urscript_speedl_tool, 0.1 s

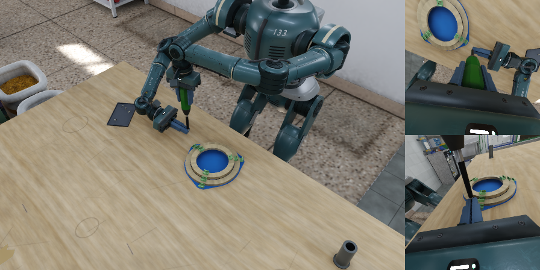R -96 933 941, 85 22 -48, -49 0 -87, 2. L -87 771 933, 0 100 1, -87 -1 49, 33. Base. Camera 1759, -2 72 70, 100 3 0

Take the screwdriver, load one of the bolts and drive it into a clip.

speedl(in_tool([0.000, 0.000, 0.000, 0.00, 0.00, 0.00]), a=5) # right
rq_move(255) # right
speedl(in_tool([-0.008, -0.011, 0.000, 0.06, 0.11, -0.61]), a=5) # left
rq_move(255) # left
set_base([0.000, 0.000, 0.00])
